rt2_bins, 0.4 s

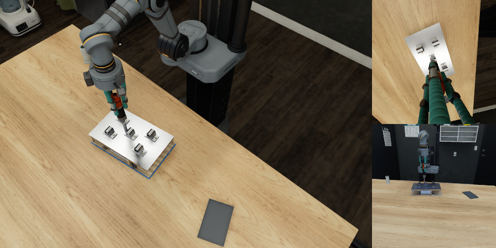R 548 80 243, 0 2 -100, -87 -50 -1, 33. Base. Camera 866 693 1080, -42 -38 -83, -67 74 0

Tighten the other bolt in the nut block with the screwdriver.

0 128 128 126 128 128 128 255 128 128 128
